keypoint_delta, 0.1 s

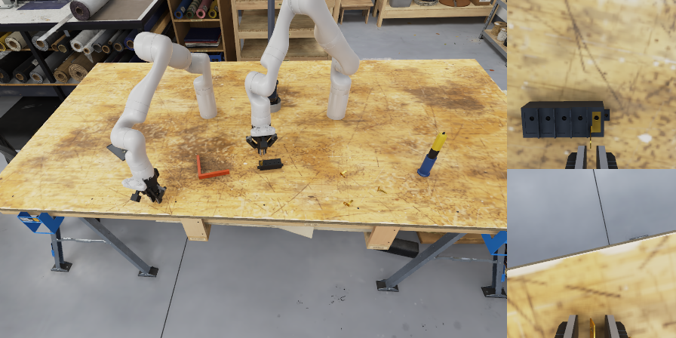R -441 936 749, 0 100 0, -95 0 30, 22. L -12 866 929, -1 100 2, -100 -1 -9, 8. Camera 965, -4 73 69, 100 5 0

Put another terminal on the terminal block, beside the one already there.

R500501500479499506521500493 L500498499495500501504500502
